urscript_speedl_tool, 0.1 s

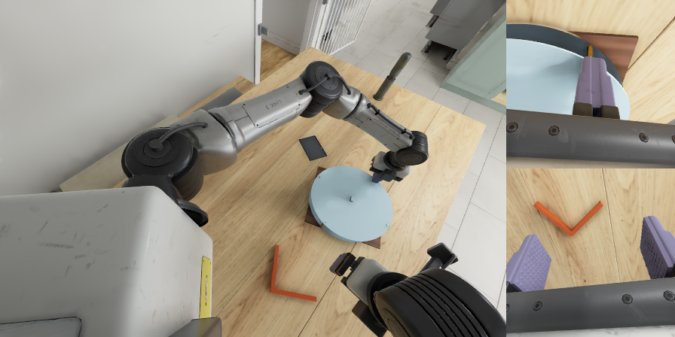R 199 408 -12, 13 98 12, 70 0 -71, 94. L 440 614 316, 1 100 0, 89 -1 -46, 0. Base. Camera 682, 0 87 50, 100 0 0

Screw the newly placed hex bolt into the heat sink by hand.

speedl(in_tool([0.000, 0.000, 0.000, 0.00, 0.00, 0.00]), a=5) # right
rq_move(0) # right
speedl(in_tool([0.000, 0.000, 0.000, -0.01, -0.01, 1.99]), a=5) # left
rq_move(255) # left
set_base([0.000, 0.000, 0.00])
